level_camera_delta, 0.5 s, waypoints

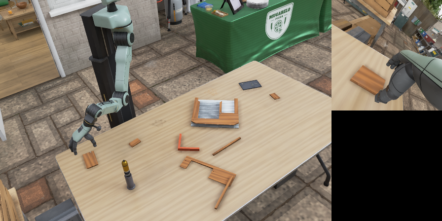R -619 1250 1243, 0 100 0, -91 0 -42, 102, tips 20 -3 148, 27 119 150, 5 119 149, -16 120 146. Base. Camera 1331, -6 63 78, 100 10 0

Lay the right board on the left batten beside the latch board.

R514550471500500500463t500517500i500481500m500479500r500480500 B500500500
